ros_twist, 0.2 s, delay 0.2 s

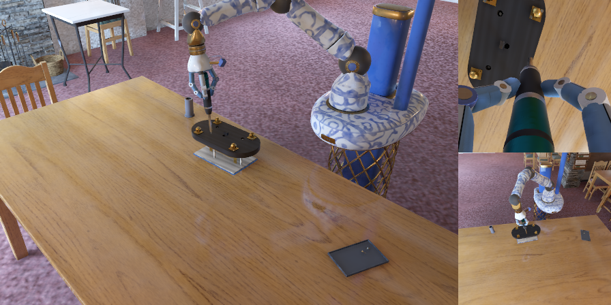R 478 -339 292, 0 18 -98, 99 -14 -3, 21, tips 0 -26 145, 15 7 145, -12 6 145. Base. Camera 1382 713 933, -59 -60 -54, -72 70 0

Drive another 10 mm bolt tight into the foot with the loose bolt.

twist: {linear: {x: 0.003, y: -0.091, z: -0.045}, angular: {x: -0.19, y: 0.02, z: -0.08}}
gripper: {position: 0.007}
thumb: {thumb_x: 0.000, thumb_y: 0.000, thumb_z: 0.000}
index: {index_x: 0.000, index_y: 0.000, index_z: 0.000}
middle: {middle_x: 0.000, middle_y: 0.000, middle_z: 0.000}
cmd_vel: {linear: {x: 0.000, y: 0.000}, angular: {z: 0.00}}
